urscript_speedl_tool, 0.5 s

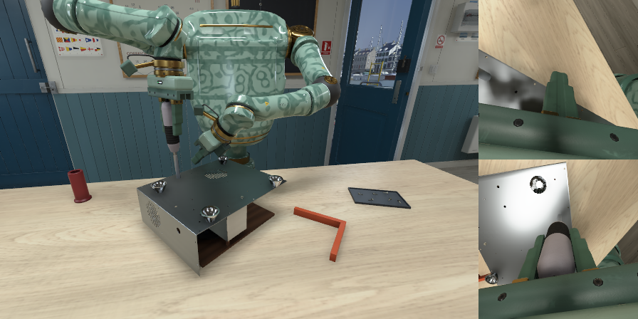R -165 119 536, -6 100 -1, -78 -5 62, 31. L -131 233 628, -64 71 30, 43 0 90, 0. Base. Camera 364, 0 35 94, 100 1 0

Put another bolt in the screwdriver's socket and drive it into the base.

speedl(in_tool([0.000, 0.000, 0.000, 0.00, 0.00, 0.00]), a=5) # right
rq_move(255) # right
speedl(in_tool([0.000, 0.000, 0.000, 0.00, 0.00, 0.00]), a=5) # left
rq_move(255) # left
set_base([0.000, 0.000, 0.000])
